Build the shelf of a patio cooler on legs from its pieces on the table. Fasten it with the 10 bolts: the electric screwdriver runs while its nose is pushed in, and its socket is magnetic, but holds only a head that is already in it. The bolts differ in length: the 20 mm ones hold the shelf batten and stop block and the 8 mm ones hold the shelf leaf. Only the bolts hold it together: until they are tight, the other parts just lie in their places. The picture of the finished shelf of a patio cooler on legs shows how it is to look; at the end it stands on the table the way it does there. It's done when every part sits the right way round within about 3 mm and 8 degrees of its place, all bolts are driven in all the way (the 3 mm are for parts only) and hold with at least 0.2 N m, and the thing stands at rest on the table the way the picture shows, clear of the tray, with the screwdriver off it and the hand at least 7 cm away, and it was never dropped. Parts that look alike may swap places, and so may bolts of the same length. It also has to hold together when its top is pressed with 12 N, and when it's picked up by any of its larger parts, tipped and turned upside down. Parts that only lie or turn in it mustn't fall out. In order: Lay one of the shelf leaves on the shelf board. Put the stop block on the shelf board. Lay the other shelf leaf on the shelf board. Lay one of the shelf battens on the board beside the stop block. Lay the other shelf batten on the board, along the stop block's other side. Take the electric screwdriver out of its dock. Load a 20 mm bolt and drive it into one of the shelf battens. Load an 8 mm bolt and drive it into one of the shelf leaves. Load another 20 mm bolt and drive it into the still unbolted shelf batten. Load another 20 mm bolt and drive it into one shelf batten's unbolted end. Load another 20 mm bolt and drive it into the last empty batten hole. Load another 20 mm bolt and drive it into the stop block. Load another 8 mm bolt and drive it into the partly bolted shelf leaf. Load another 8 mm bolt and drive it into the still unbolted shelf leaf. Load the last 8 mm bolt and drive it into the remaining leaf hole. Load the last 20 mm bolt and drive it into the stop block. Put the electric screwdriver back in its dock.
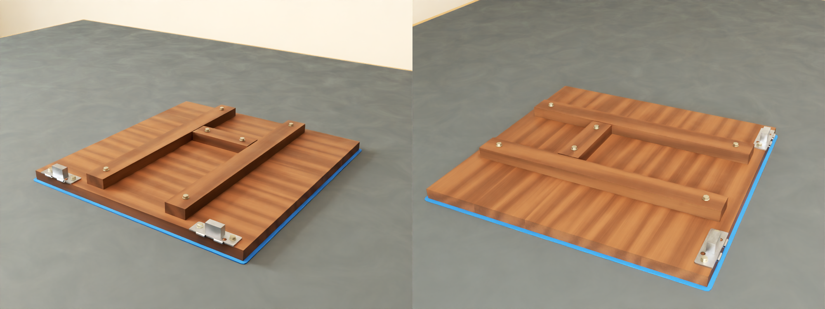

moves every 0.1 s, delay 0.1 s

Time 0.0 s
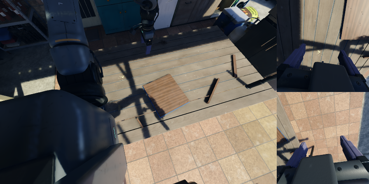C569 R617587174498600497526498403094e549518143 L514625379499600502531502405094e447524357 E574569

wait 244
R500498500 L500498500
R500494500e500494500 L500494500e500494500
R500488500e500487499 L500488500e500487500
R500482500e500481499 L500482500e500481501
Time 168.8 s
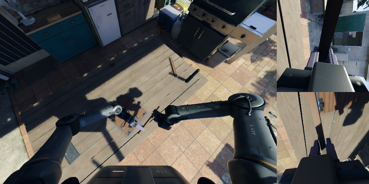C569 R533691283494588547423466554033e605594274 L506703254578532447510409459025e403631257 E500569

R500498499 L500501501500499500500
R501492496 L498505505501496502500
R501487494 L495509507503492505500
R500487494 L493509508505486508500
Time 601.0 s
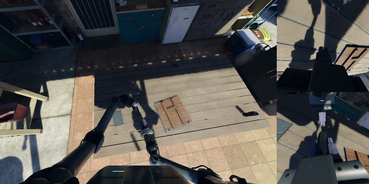C568 R506715266474537589584463540029e586645188 L493728309538593503582465546002e437647235 E500569

R499500503486517543500 L502500498
R499500503486517543500
R499500502486517543500e492498488
R499499502487516539500
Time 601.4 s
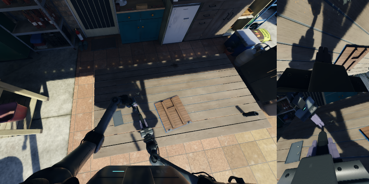C568 R506713267471538588594530517029e584644182 L493728309538593503582465546002e437647235 E500569

R499500502489513532500 L501499498
R499500502493508521500 L500500499
R500500502497504509500
hold
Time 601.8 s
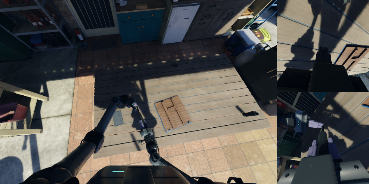C568 R506712267470539587575566497029e582643178 L493729308538593503582465546001e437647235 E500569

hold
hold
hold
hold
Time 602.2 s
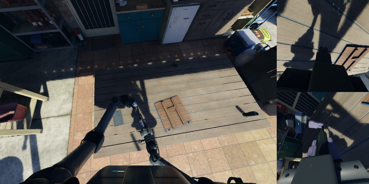C568 R506712267470539587575566496029e582643178 L493729308538593503582465546002e437647235 E500569

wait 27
L501500499500500500514
L501500499500500500508
hold
R499499501501500501500
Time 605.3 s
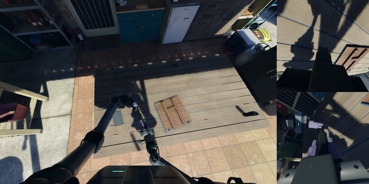C568 R506712268470539587575566496029e581643178 L494729308538593503582465546016e437647234 E500569

hold
hold
R502498496500500500500 L497496499500502500500
R506494488500499500500 L493489498500506501500
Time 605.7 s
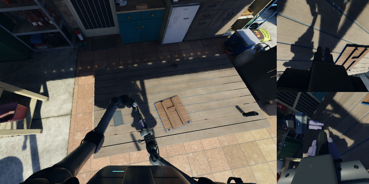C568 R506712267470539587575566496029e582643178 L493728308538593502582465545010e437648234 E500569

R515491484496495498500 L489490496500513501500e493496511
R527489485489489495500 L489496494500522502500
R536487489484483492500 L489501492500528503500
R542485490483480490500 L489503491500531503500
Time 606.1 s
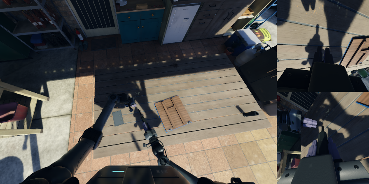C568 R517708260461555574580560498029e603634178 L489726306534594492593468518010e434645241 E500569

R543485491483479489500 L486504490500532503500
R544486491484479487500e563453542 L485504491501533503500
R545486491485480485500 L485504491502532503500
R544487490486481485500 L486503492502531503500
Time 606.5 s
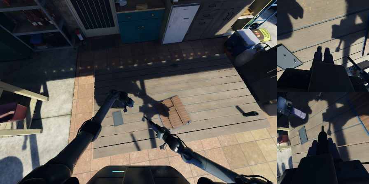C568 R536702255456579543589544511029e631614195 L483727302522595480592472471010e433640251 E500569

R543487490487481484500 L485504491502530502500
R544488492489481484500 L486504493502529502500
R544488493490482483500 L487504493502528502500
R543487493491482482500 L488503493502528501500
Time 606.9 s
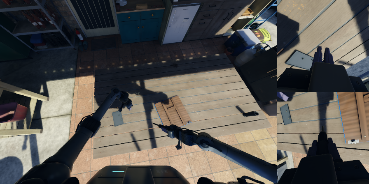C568 R554697251469594516592525531029e641597208 L478729298509597476570477433010e432638255 E500569

R543488493493482482500 L486503493503529501500
R544490494494482481500 L486503494503530501500
R542493496495483482500 L486504493503530500500
R535498498497486485500 L486504494503531500500
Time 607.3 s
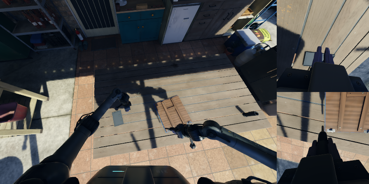C568 R573693247493600502584505553029e642593213 L473730295498598479533481408010e428637255 E500569

R524504498498490489500 L486504493503532500500
R512509499499495494500 L488503494503532499500
R505509500 L487503493503532498500
L487504493503532498500
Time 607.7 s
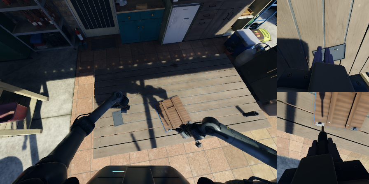C568 R580696246504600500579497561029e641595214 L467732291491599487484485402010e421637254 E500569

L488504493503532498500
L488504495502532497500
R500499501499500500500 L487504495502532497500
L487504495502532497500
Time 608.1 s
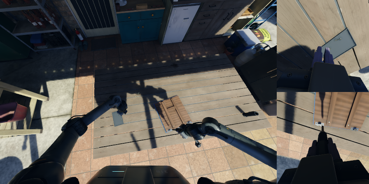C568 R580696246504600499579498561029e641595214 L462733287490599495439490421010e411634252 E500569

L488503495501533497500
L489503495501533497500
L489503494500532496500
L489503494500532496500
